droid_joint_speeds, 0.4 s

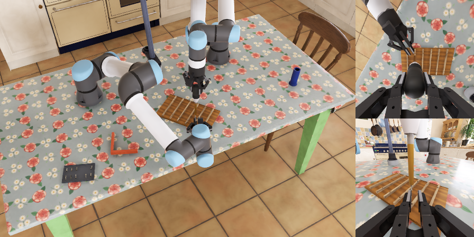R joints 17 67 40 29 53 7, 551 19 832, -92 35 -16, 35 94 1, 13. L joints 28 13 88 102 90 -23, 510 26 1020, 1 0 -100, -79 -62 -1, 36. Camera 1603 -565 2151, -62 28 -73, 42 91 -1

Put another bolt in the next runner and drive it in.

[0.28, -0.03, -0.28, 0.53, 0.31, 0.40, 1.00, 0.00, 0.03, 0.12, 0.15, 0.00, 0.00, 0.69]
